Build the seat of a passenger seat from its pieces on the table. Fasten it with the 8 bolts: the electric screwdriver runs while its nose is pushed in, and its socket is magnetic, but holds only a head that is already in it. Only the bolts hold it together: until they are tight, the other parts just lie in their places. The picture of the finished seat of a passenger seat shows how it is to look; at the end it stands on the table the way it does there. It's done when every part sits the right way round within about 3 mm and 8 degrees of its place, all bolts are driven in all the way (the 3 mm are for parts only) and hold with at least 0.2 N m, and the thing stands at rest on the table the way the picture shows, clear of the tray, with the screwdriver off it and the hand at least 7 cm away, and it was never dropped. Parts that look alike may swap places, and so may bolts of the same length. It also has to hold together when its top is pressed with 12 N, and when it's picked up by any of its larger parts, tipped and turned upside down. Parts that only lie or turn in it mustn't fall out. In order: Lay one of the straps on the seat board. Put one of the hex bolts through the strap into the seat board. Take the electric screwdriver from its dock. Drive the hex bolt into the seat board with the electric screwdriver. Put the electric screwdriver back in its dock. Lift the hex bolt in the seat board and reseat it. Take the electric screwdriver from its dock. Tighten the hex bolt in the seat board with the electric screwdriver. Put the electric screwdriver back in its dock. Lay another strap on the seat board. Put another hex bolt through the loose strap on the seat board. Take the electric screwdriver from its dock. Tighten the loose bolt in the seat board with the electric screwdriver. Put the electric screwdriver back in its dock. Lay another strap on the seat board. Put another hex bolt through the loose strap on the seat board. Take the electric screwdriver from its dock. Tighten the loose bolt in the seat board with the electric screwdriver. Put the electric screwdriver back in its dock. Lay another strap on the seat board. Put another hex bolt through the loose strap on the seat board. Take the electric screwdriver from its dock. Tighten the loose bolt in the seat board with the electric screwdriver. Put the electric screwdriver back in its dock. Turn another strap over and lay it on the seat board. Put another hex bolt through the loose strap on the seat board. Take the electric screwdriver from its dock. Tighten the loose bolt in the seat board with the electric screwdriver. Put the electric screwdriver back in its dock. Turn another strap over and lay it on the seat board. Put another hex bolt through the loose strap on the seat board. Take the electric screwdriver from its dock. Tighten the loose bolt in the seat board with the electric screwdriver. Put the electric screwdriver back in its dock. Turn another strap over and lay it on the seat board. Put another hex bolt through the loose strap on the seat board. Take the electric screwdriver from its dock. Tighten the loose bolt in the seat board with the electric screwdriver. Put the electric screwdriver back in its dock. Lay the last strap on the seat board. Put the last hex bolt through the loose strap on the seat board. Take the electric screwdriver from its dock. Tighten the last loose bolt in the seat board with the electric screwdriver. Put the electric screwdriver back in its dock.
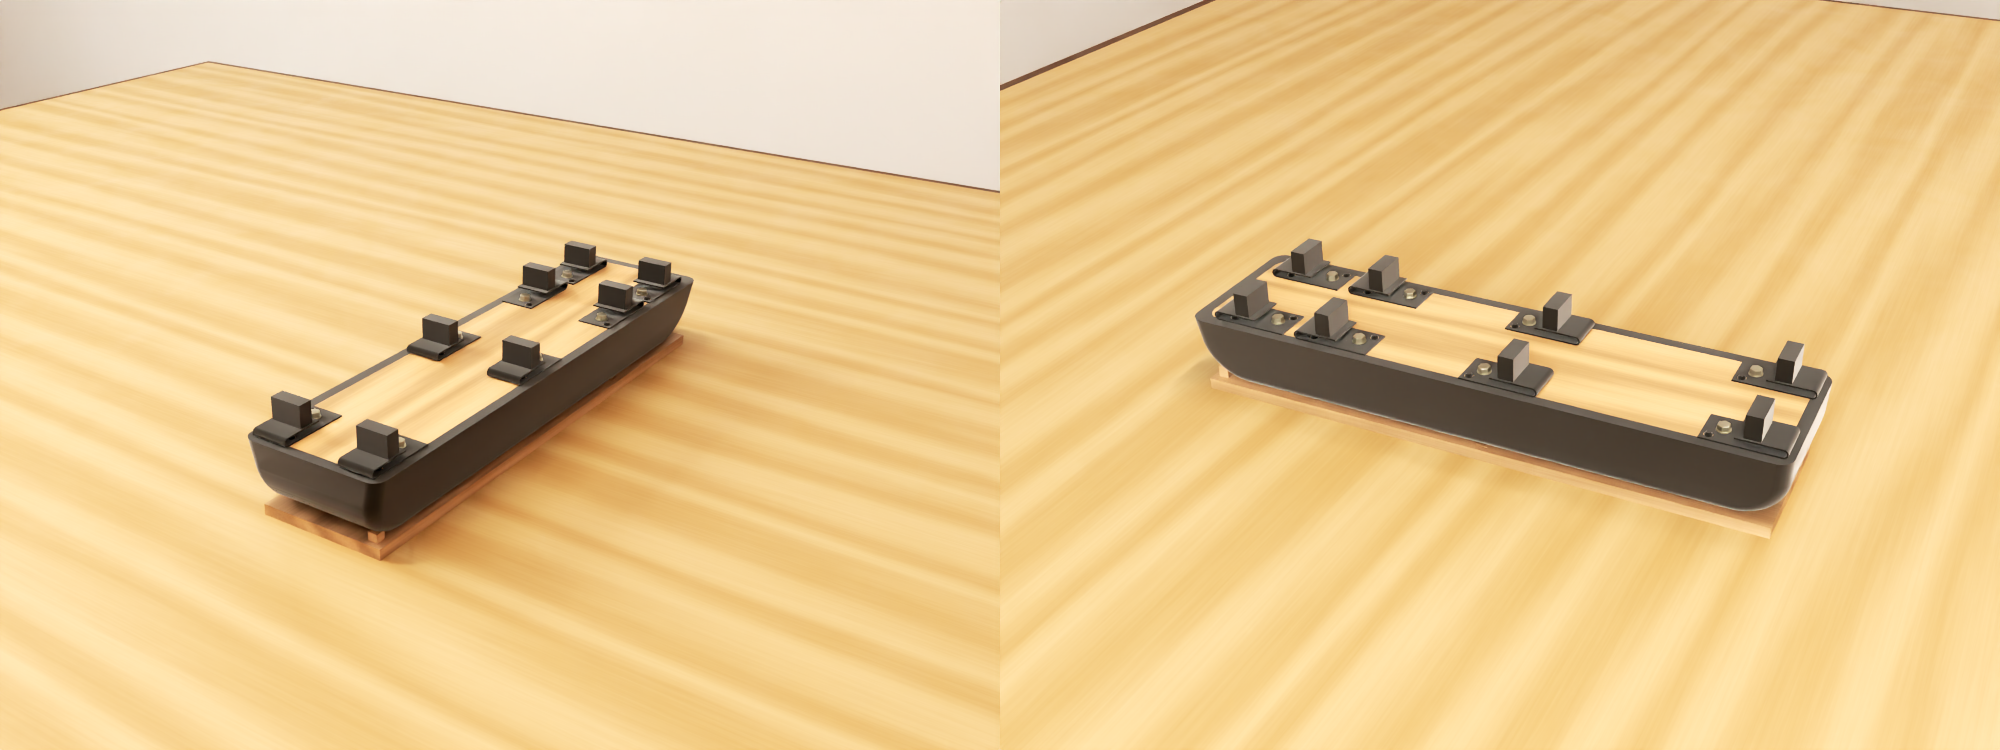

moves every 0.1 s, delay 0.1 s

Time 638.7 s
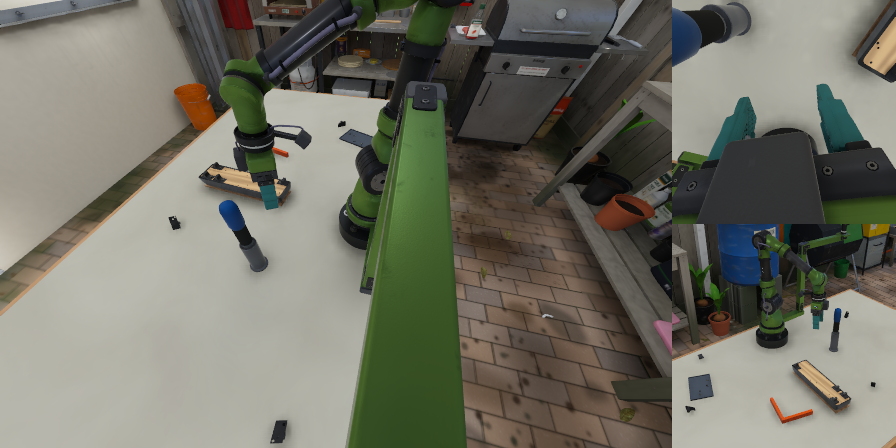C551 R462591348495600498471500596064e535502357

R468513526500523499500
R457514520500526499500
R451514514501527500500
R449513509501528500500
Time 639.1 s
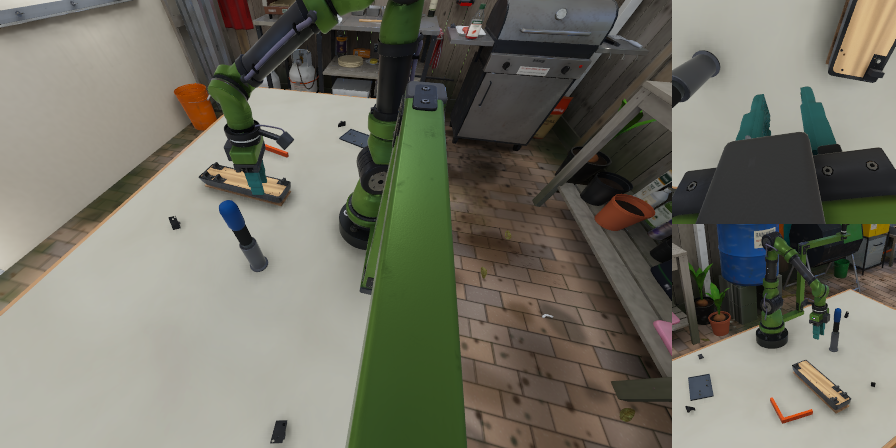C551 R449597360497600499502501600034e519501355

R448512505500528500500
R447511504500527500500e450516492
R447510503500527501500
R447509501500527501500
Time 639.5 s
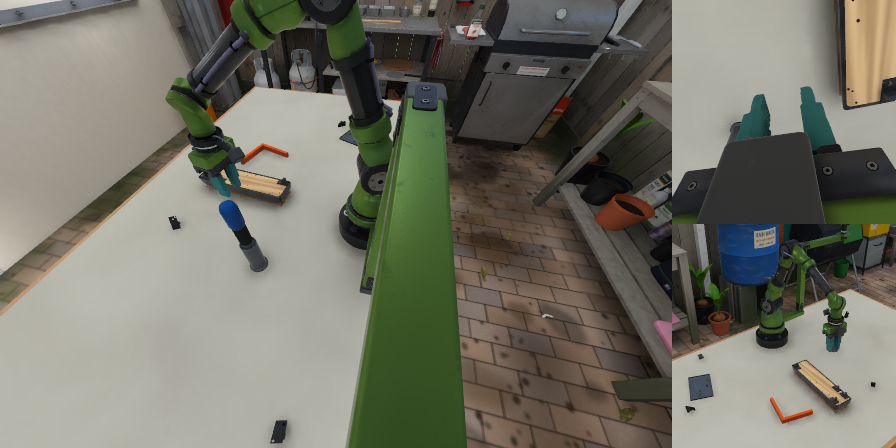C551 R427603363498600501542500591034e496507354

R446509499500527501500
R444509497501526501500
R444511497501526500500
R448512497500525501500
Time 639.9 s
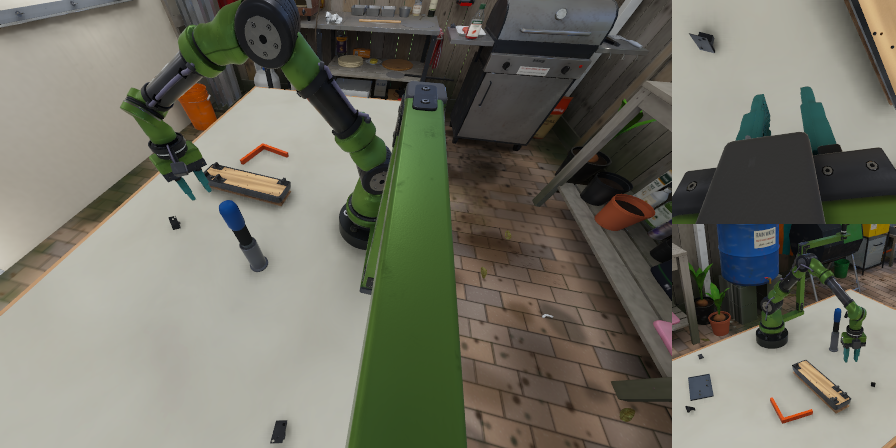C551 R404607364498600503574499567034e475518351

R454511496500522501500
R461510495500519501500
R471509497500515501500
R480508499500510501500
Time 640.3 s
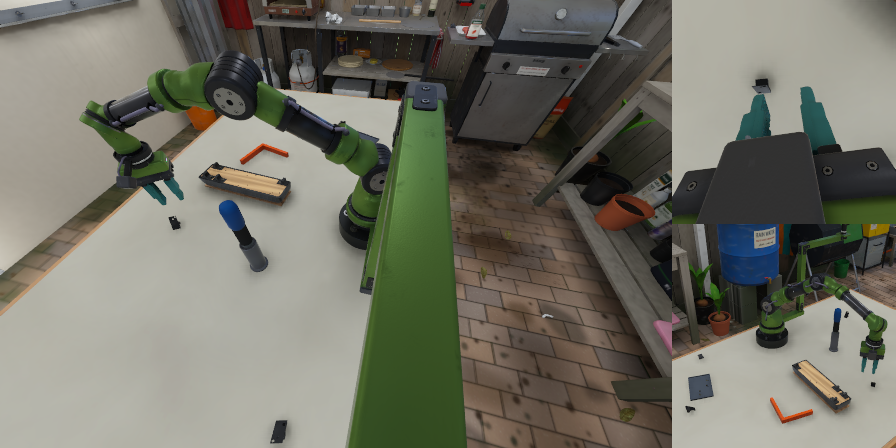C551 R384612363500600504592499538034e459536350

R489507499500505501500
R496506499
R498503500
hold
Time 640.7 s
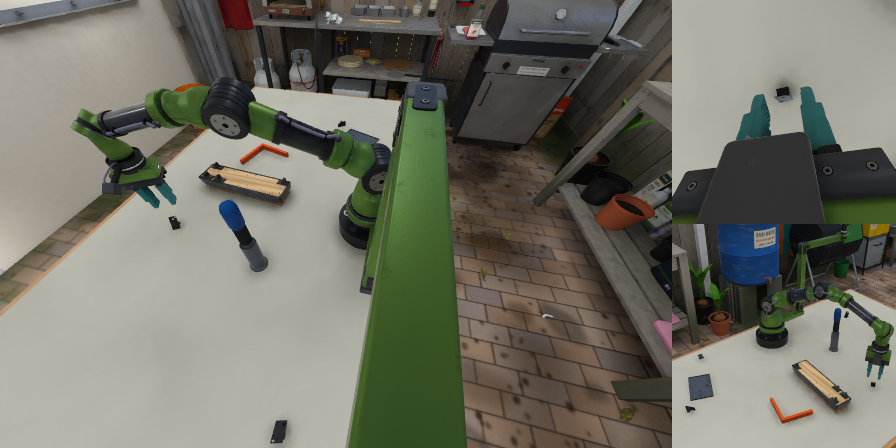C551 R379615363499600504596500529034e455544350

hold
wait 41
R500501499
R500504498
R500508497500499500500
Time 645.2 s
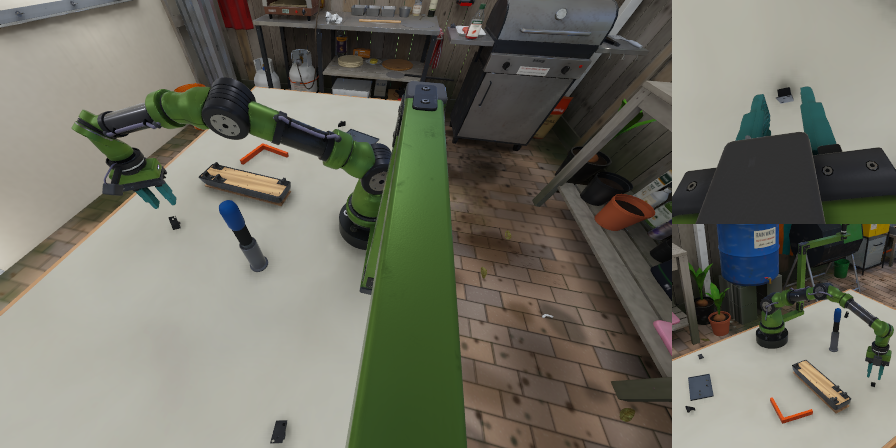C551 R379615363499600504596500529034e455544350

R500513495500498500500
R499518493500497500500
R499519493500497500500
R501517495
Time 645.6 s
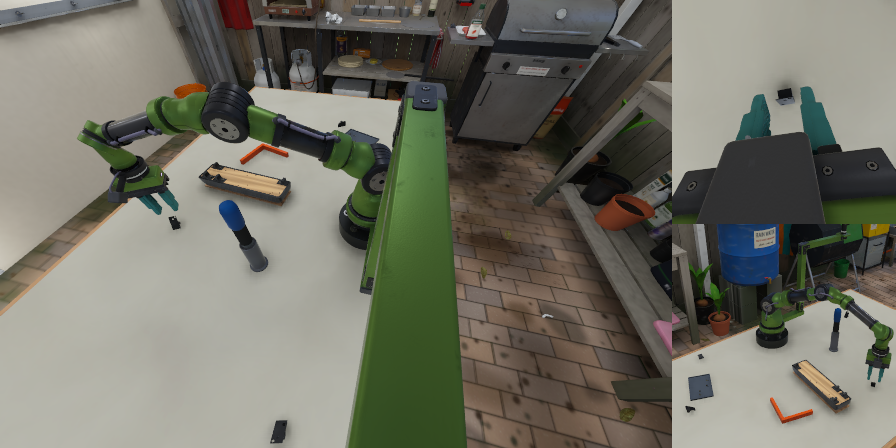C551 R378622361499600504595500533034e454546349

R501515498
R501513500
R501511501
R500508501
